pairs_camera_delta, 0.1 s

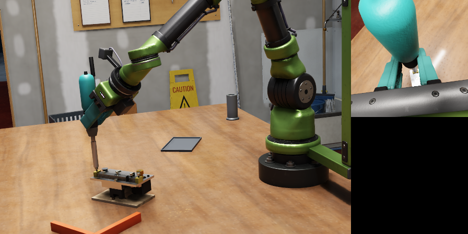R -190 6 1253, -58 58 57, 56 -22 80, 30. Camera 455, -7 -97 -22

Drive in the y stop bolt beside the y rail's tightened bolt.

position x=+0 y=+0 z=+0 rotation rx=+0.1 ry=-0.1 rz=+0.2 grip=-29
